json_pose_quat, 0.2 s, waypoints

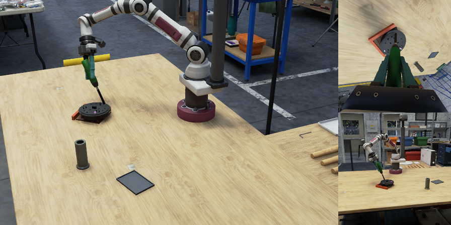R 414 -220 930, 12 47 -87, -36 84 40, 30. Camera 764 1471 1605, -35 -82 -45, -92 40 -1
{"arm": {"position": [0.414, -0.220, 0.930], "rotation": [0.102, -0.166, 0.954, 0.229], "gripper": 0.030}}

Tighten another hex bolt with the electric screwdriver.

{"arm": {"position": [0.418, -0.222, 0.932], "rotation": [0.109, -0.163, 0.954, 0.228], "gripper": 0.000}}
